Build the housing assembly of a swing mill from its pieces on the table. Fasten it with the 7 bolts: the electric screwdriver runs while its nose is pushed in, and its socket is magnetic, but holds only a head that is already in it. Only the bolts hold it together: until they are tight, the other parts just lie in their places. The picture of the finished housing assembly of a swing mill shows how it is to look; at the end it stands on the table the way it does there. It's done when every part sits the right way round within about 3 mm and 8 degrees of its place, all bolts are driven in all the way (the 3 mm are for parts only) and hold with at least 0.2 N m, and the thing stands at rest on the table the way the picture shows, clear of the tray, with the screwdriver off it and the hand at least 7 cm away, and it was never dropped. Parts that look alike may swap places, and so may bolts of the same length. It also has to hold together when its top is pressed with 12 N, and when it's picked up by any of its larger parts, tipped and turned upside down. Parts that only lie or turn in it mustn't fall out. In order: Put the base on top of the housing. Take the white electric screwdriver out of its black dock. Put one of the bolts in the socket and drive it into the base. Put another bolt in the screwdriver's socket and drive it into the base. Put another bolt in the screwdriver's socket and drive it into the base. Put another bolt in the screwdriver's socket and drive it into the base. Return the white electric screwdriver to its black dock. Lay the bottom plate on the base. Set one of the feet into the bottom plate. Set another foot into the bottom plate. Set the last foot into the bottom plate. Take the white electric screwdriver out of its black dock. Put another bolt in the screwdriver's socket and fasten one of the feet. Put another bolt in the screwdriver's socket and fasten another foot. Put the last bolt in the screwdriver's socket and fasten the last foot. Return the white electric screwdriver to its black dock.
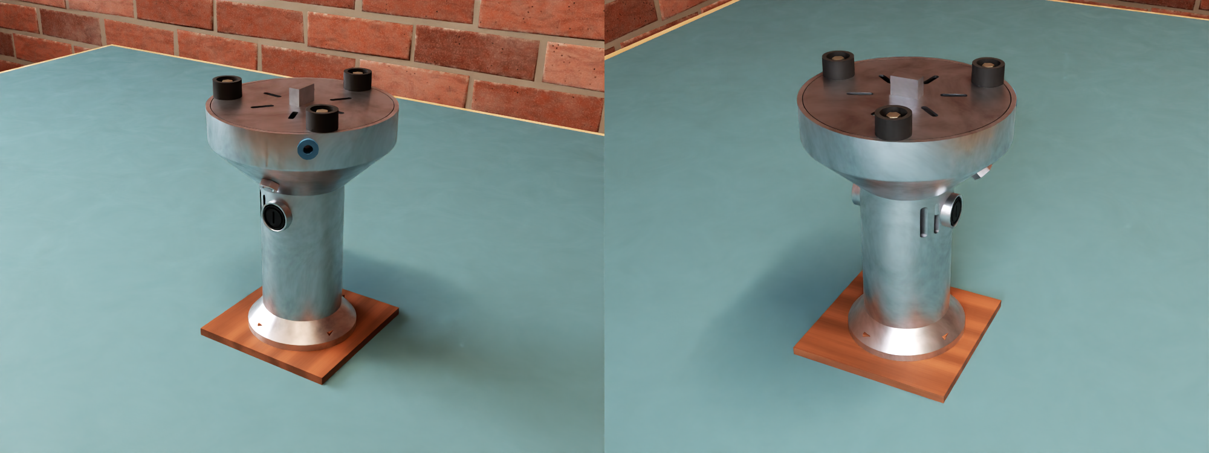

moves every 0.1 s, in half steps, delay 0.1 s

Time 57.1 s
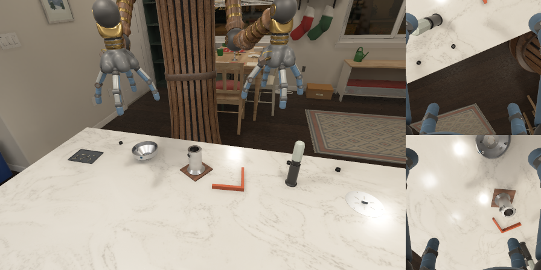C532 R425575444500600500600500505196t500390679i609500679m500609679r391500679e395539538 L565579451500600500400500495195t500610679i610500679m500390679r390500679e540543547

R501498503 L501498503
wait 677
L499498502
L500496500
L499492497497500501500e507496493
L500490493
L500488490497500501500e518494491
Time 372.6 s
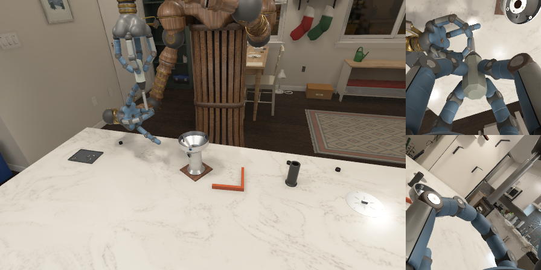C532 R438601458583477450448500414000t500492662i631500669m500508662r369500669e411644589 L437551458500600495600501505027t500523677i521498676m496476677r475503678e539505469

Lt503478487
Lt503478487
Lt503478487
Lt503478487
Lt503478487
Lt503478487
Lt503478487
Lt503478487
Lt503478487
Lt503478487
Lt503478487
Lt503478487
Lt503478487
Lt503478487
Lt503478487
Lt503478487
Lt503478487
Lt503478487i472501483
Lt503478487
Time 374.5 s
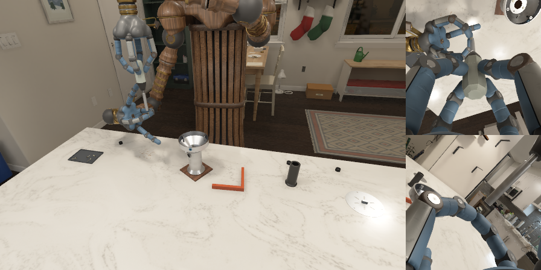C532 R438601458583477450448500414000t500492662i631500669m500508662r369500669e411644589 L437551458499600495600501505027t500523677i521498676m496476677r475503678e539505469

Lt503478487
Lt503478487i472501482m501530481
Lt503478487
Lt503478487
Lt503478487
Lt503478487
Lt503478487
Lt503478487
Lt503478487
Lt503478487
Lt503478487
Lt503478487
Lt503478487
Lt503478487
Lt503478487
Lt503478487
Lt503478487
Lt503478487
Lt503478487
Lt503478487
Lt503478487
Lt503478487
Lt503478487
Lt503478487
Lt503478487
Rm500497498 Lt503478487
Lt503478487
Lt503478487
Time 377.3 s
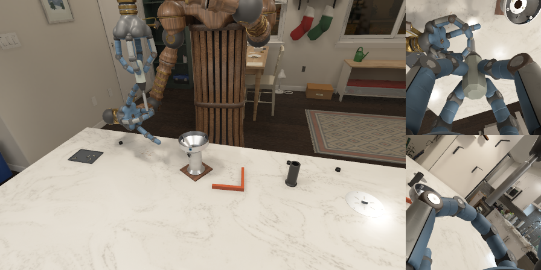C532 R438601458583477450448500414000t500492662i631500669m500508662r369500669e411644589 L437551458499600495600501505027t500523677i521498676m496476677r475503678e539505469

Rm500498498 Lt503478487
Lt503478487
Lt503478487
Lt503478487
Lt503478487
Lt503478487i471501482
Lt503478487
Lt503478487
L502498504t503478487m501530481
L504504508t503478487e501500498
L506510509t503478487
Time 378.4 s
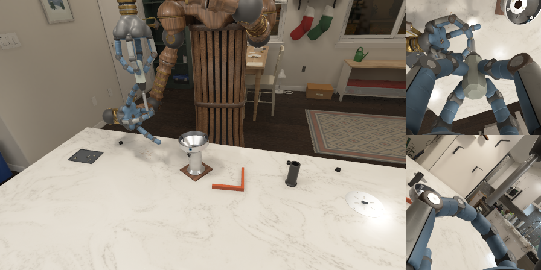C532 R438601458583477450448500414000t500492662i631500669m500508662r369500669e411644589 L437552458499600495600501505027t500523677i521497676m496476677r475503678e539506469

L505506503t503478487
R503498502 L502502501t503478487
L502500501t503478487
L502500504t503478487
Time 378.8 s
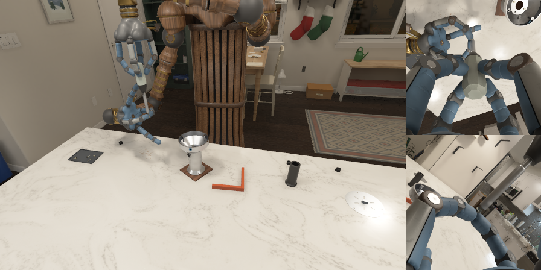C532 R438601458583477450448500414000t500492662i631500669m500508662r369500669e411644589 L437554459499600495600501505027t500523677i521497676m496476677r475503678e540506468

L502498504t503478487
L501498506t503478487i472502482
L502498504t503478487
Lt503478487
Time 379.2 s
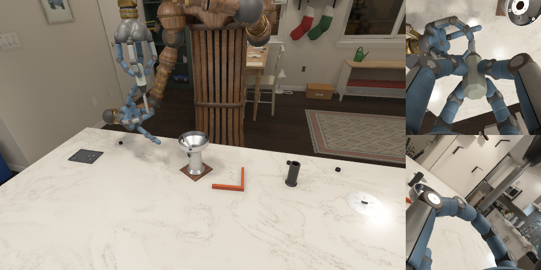C532 R438601458583477450448500414000t500492662i631500669m500508662r369500669e411644589 L437554459499600495600501505027t500523677i521497676m496476677r475503678e539506468

L502498501t503478487
L501498503t503478487
Lt503478487
L501498506t503478487
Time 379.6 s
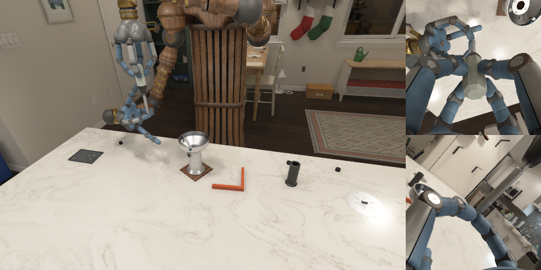C532 R438601458583477450448500414000t500492662i631500669m500509662r369500669e411644589 L437555459499600495600501505027t500523677i521497676m496476677r475503678e539507468

Lt503478487
L501498503t503478487
L502498501t503478487
L504498501t503478487
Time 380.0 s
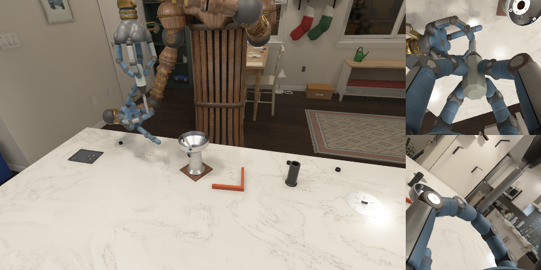C532 R438601458583477450448500414000t500492662i631500669m500509662r369500669e411644589 L436555459500600495600501505027t500523677i521497676m496476677r475503678e539507468

Lt503478487
L507496500499500502500t503478487i471502481
Lt503478487
L506496502t503478487m502530481
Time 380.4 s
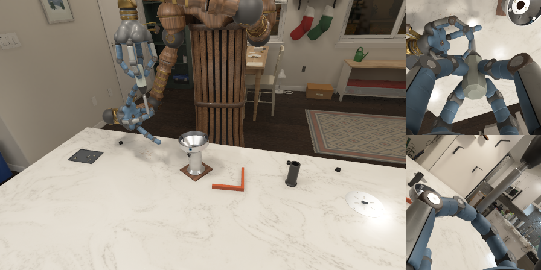C532 R438601458583477450448500414000t500492662i631500669m500509662r369500669e411644589 L437555459499600495600501505027t500523677i521497676m496476677r475503678e539507468

L504494501t503478487
L504492501t503478487r531497481
L503490502t503478487
Rm500497498 L503490502t503478487
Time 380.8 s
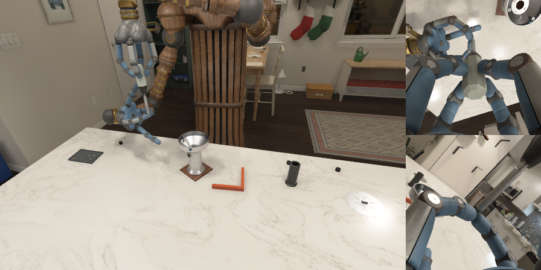C532 R438601458583477450448500414000t500492662i631500669m500509662r369500669e411644589 L437555459499600495600501505027t500523677i521498676m496476677r475503678e540507468

Lt503478487
Lt503478487
Lt503478487
Lt503478487
Lt503478487
Lt503478487
Lt503478487
Lt503478487
Lt503478487
Lt503478487
Lt503478487
Lt503478487
Lt503478487
Lt503478487
Lt503478487
Lt503478487
Lt503478487
Lt503478487
Rm499497498 Lt503478487
Lt503478487
Lt503478487
Lt503478487
Rm500497498 Lt503478487
Lt503479487
Lt503479487
Lt503478487
Lt503478487
Lt503479487
Lt503479487
Lt503479487
Lt503479487
Lt503479487
Lt503479487
Lt503479487
Lt503479487
Lt503479487
Lt503479487
Lt503479487
Lt503479487
Lt503479487
Lt503479487
Lt503479487
Lt503479487
Lt503479487
Lt503479487
Lt503479487
Lt503479487
Lt503479487
Rt500501500m500498499 Lt503479487
Rt500499500m500499500 Lt503479487
Rm500501500 Lt503479487
Rt500498500m500502500 Lt503479487
Rt500497500m500504500 Lt503479487r531498480
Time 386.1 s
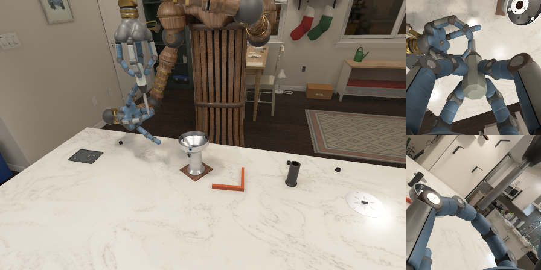C532 R438601458583477450448500414000t500491662i631500669m500509662r369500669e411644589 L437554459499600495600501505027t500523677i521498676m496476677r475503678e540506468

Rt500497500m500504500 Lt503479487
Rt500497500 Lt503479487
Rt500497500i506500496r494500496 Lt503479487
Ri510500493r490500493 Lt503479487
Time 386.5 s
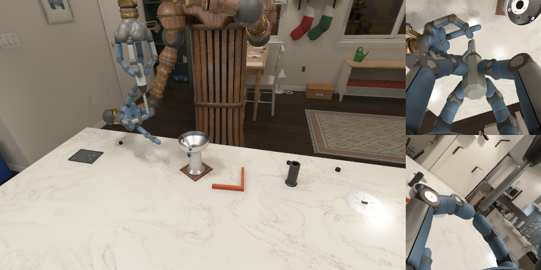C532 R438601458583477450448500414006t500488662i631500669m500513662r369500669e411644589 L437554459499600495600501505027t500523677i521498676m496476677r475503678e540506468

Ri511500491r489500492 Lt503479487
Ri508500493m500501500r492500493 L503488502t503479488
Ri506500495r495500495 L503478502t503479488
Rr497500497 L516474499500502500500t503479488
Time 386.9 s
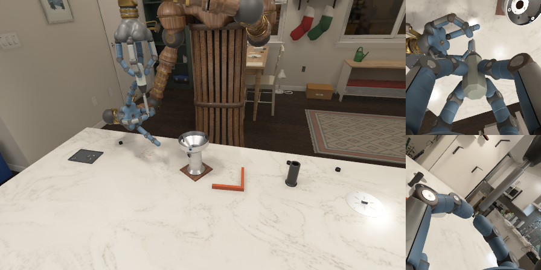C532 R438601458583477450448500414008t500486662i642500661m500514662r358500661e411644589 L437554459499600495600501505027t500523677i521498676m496476677r475503678e540506468

Rr497500498 L539480493502504501500t503479487e531492494
L563496486502506501500t503479487i471502481
L583512482500508500500t503479487
L592524479500510500500t503479488e586518474
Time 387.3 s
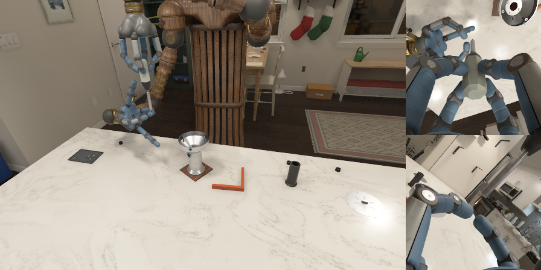C532 R438601458583477450448500414009t500486662i646500658m500514662r353500657e411644589 L444551457499600495600502502027t500523677i521498676m496476677r475503678e547505467

L596532481500510500500t503479488
L595532483501508498500t503479488e590522482
L595532483501510498500t503479488
L590530482501510498500t503479488e584526490
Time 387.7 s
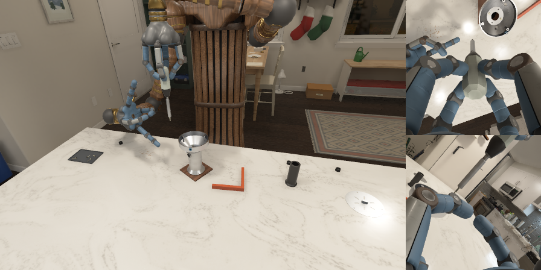C532 R438601458583477450448500414009t500486662i646500658m500514662r354500657e411644589 L464558452498600495600502495027t500523677i521498676m496476677r475503678e568509462

L585532483503508499500t503479487m502530482
L575534484501508498500t503479487e570528497
L565540487501508498500t503479487
L550548491501508498500t503479488
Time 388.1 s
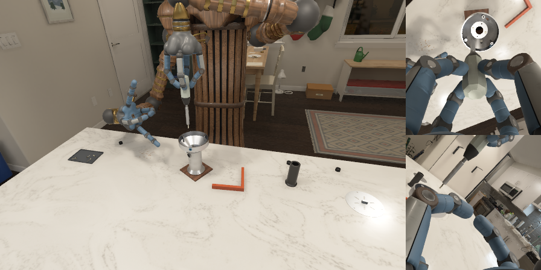C532 R438601458583477450448500414009t500486662i646500658m500514662r354500657e411644589 L481565448497600496599502489027t500523677i521498676m496476677r475503678e586515460

L532556496500506500500t503479488e531534497
Re491498499 L517558497500506500500t503479488
L510556500t503479487
L508546498500502500500t503479487
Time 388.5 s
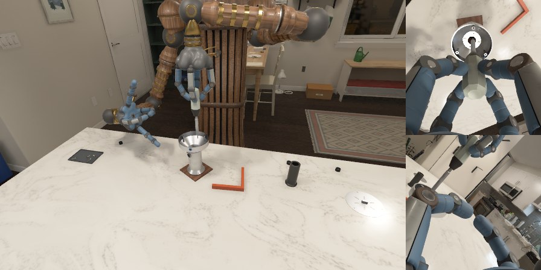C532 R439601458583477450448500414009t500486662i646500658m500514662r354500657e411643589 L490578446497600496598502482027t500523677i521498676m496476678r475503678e594522460

L506530499500502500500t503479487e504516498
L504518501t503479488
Lt503479487
Lt503479488
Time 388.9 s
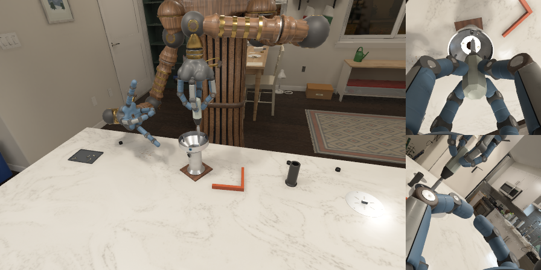C532 R438601458583477450448500414009t500486662i646500658m500514662r354500657e410643589 L491587445498600496598502481027t500523677i521498676m496476678r475503678e595527459

Lt503479487
Lt503479487
Lt503479487
Lt503479488
Lt503479488
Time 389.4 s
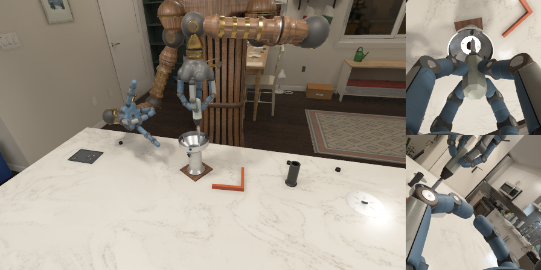C532 R438601458583477450448500414009t500486662i646500658m500514662r354500657e410643589 L491587445498600496598502481027t500523677i521498676m496476678r475503678e595527459

Lt503479487m501530481
Lt503479487
Lt503479488
Lt503479488
Lt503479488
Lt503479487
Lt503479487
Lt503479488
Lt503479488
Lt503479488
Lt503479487
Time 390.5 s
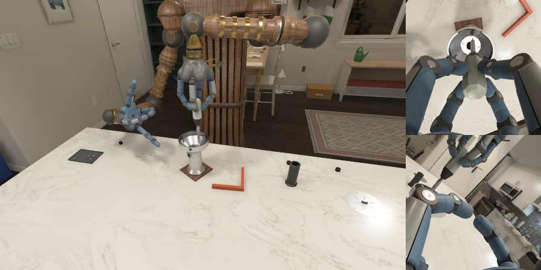C532 R438601458583477450448500414009t500486662i646500658m500514662r354500657e410643589 L491587445498600496598502481027t500523677i521498676m496476678r475503678e595527459

Lt503479487
Lt503479487
Lt503479488
Lt503479488
Lt503479488
Lt503479487
Lt503479487
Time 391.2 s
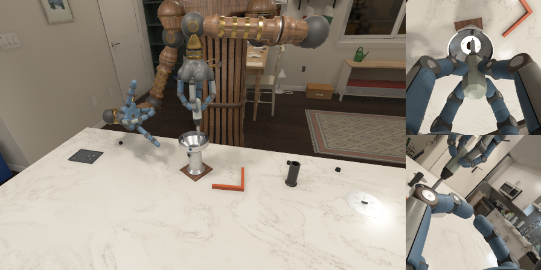C532 R438601458583477450448500414009t500486662i646500658m500514662r354500657e410643589 L491587445498600496598502481027t500523677i521498676m496476678r475503678e595527459

Lt503479487
Lt503479488
Lt503479488
Lt503479488
Lt503479487m502530481
Lt503479487
Lt503479487
Lt503479488
Lt503479488
Lt503479487
Lt503479487
Lt503479487
Lt503479488
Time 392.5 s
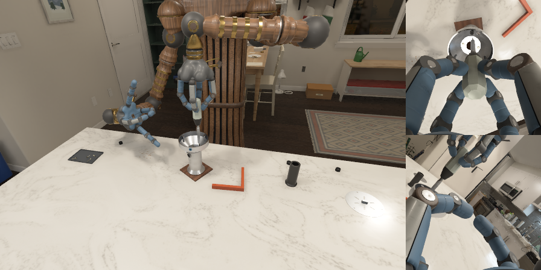C532 R438601458583477450448500414009t500486662i646500658m500514662r354500657e410643589 L491587445498600496598502481027t500523677i521498676m496476678r475503678e595527459

Lt503479488
Lt503479487
Lt503479487
Lt503479487
Lt503479488
Lt503479488
Lt503479487
Lt503479487
Lt503479487
Lt503479488
Lt503479488
Lt503479487
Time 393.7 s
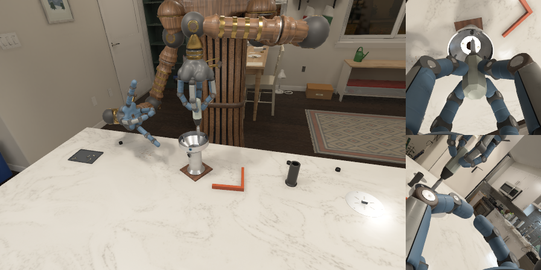C532 R438601458583477450448500414009t500486662i646500658m500514662r354500657e410643589 L491587445498600496598502481027t500523677i521498676m496476678r475503678e595527459

Lt503479487
Lt503479487
L502498501t503479487
L502500501t503479488
L503502502t503479488
L504502505t503479487
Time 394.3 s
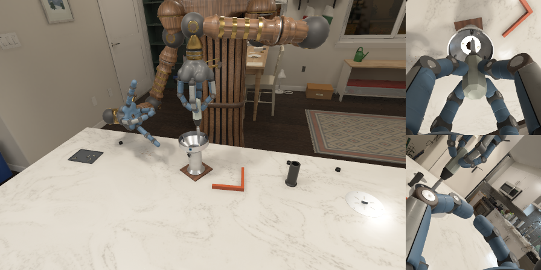C532 R438601458583477450448500414009t500486662i646500658m500514662r354500657e410643589 L490587445498600496598502481027t500523677i521498676m496476678r475503678e595527459

Lt503479487
Lt503479487
L502496501t503479487
Lt503479488
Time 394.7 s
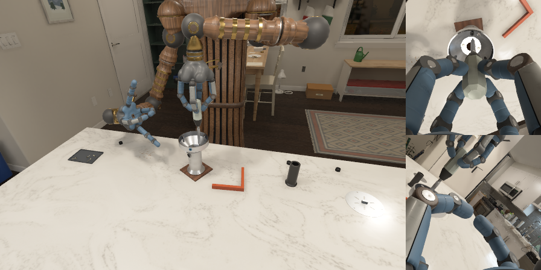C532 R438601458583477450448500414009t500486662i646500658m500514662r354500657e410643589 L491588446498600496598502481027t500523677i521498676m496476678r475503678e595528459

Lt503479488
Lt503479488i470502481
Lt503479487
Lt503479487
Lt503479487
Lt503479487
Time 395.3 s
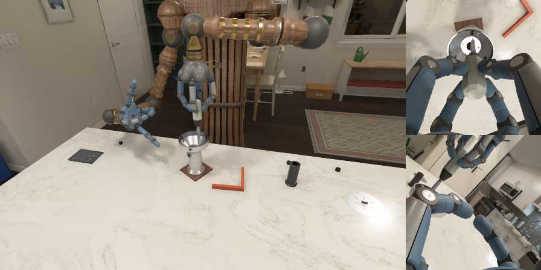C532 R438601458583477450448500414009t500486662i646500658m500514662r354500657e410643589 L491588446498600496598502481027t500523677i521498676m496476678r475503678e595528459

Lt503479487
Lt503479487
Lt503479487
Lt503479487
Lt503479488r531498481
Lt503479488
Lt503479487
Lt503479487
Lt503479487
Lt503479487
Lt503479487
Lt503479488m501530481
Lt503479488
Lt503479488
Lt503479487i470502480
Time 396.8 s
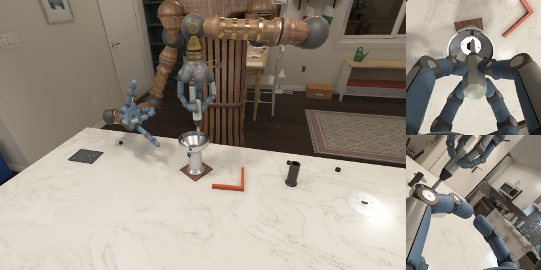C532 R438601458583477450448500414009t500486662i646500658m500514662r354500657e410643589 L491588446498600496598502481027t500523677i521498676m496476678r475503678e595528459

Lt503479487
Lt503479487
Lt503479487
Lt503479487m502530481
Lt503479488
Lt503479488
Lt503479488
Lt503479487
Lt503479487
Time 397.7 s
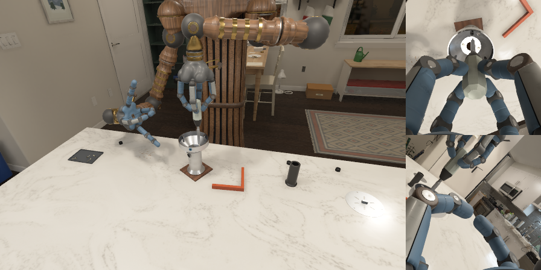C532 R438601458583477450448500414009t500486662i646500658m500514662r354500657e410643589 L491588446498600496598502481027t500523677i521498676m496476678r475503678e595528459

Lt503479487
Lt503479487
Lt503479488
Lt503479488
Lt503479488
Lt503479487
Lt503479487
Lt503479487
Lt503479488
Lt503479488
Lt503479488
Lt503479487
Lt503479487
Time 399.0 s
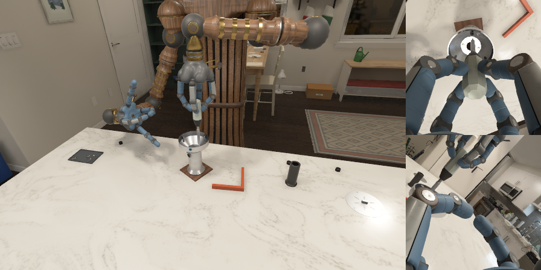C532 R438601458583477450448500414009t500486662i646500658m500514662r354500657e410643589 L491588446498600496598502481027t500523677i521498676m496476678r475503678e595528459

Lt503479487
Lt503479488
Lt503479488
Lt503479488
Lt503479488
Lt503479487
L504496501t503479487
Lt503479487
